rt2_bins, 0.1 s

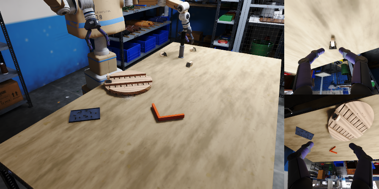R 436 -269 263, 42 -1 -91, 0 100 -1, 99, tips 0 -59 146, 0 57 147. L 428 652 98, 11 35 -93, -95 30 0, 39, tips 0 28 146, 0 -27 146. Base. Camera 1427 -863 606, -63 59 -51, 68 73 0

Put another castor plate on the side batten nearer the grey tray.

0 128 128 128 128 128 128 53 128 128 128 128 128 128 128 129 126 128 128 128 177 128 128 128 128 128 128 128 128 128
